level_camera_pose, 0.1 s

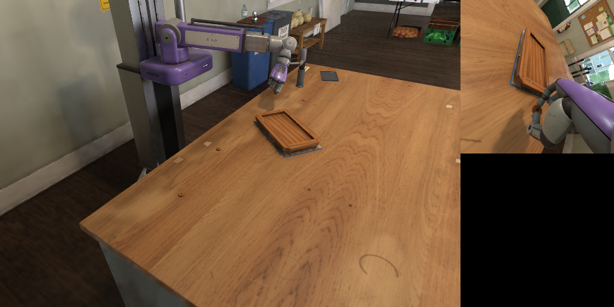R 206 614 1371, -29 95 8, -18 2 -98, 0, tips 18 34 104, 19 63 105, 7 33 71, -8 29 65, -17 31 57. Base. Camera 698, -1 58 82, 100 2 0
R551654593471595508482502402000t500500500i500500500m500500500r500500500l500500500 B500500500

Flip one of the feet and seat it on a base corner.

R551651582456590507488502401000t501505498i501494497r500500499
